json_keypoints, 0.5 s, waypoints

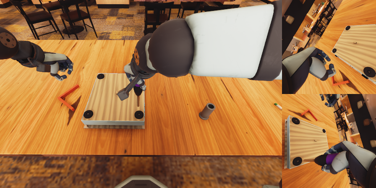R 422 14 256, 11 -16 -98, 82 57 0, 21, tips 4 13 103, 18 48 106, 4 46 106, -11 40 102. L 471 269 250, 0 0 -100, -96 26 0, 4, tips 14 -28 90, 15 -52 92, 6 -37 62, -8 -34 55. Base. Head 0 50. Camera 130 1 557, 64 0 -77, 0 -100 0
{"right": {"points": [409.2, 33.6, 373.7, 405.6, 2.3, 256.1, 439.4, 25.9, 256.0], "thumb": [3.7, 13.2, 103.3], "index": [18.3, 48.5, 105.8], "middle": [3.7, 45.6, 105.7], "ring": [-10.5, 39.5, 102.0]}, "left": {"points": [471.9, 270.0, 370.4, 459.8, 272.6, 250.5, 483.0, 266.3, 250.4], "thumb": [14.4, -27.6, 90.4], "index": [15.1, -51.7, 91.9], "middle": [5.7, -36.8, 62.1], "ring": [-8.1, -33.7, 55.2]}, "base": [0.0, 0.0, 0.000], "head": [-0.001, 0.872]}

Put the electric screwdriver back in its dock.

{"right": {"points": [411.3, 16.8, 374.4, 414.1, -10.2, 256.8, 435.4, 5.1, 256.7], "thumb": [6.6, 34.1, 99.4], "index": [16.9, 36.1, 100.8], "middle": [4.0, 38.4, 101.8], "ring": [-10.5, 39.9, 102.0]}, "left": {"points": [471.7, 270.4, 370.4, 459.8, 273.0, 250.4, 482.7, 266.7, 250.3], "thumb": [14.3, -27.5, 90.4], "middle": [5.7, -36.9, 62.2], "ring": [-8.0, -33.7, 55.3]}, "base": [0.0, 0.1, 0.000]}
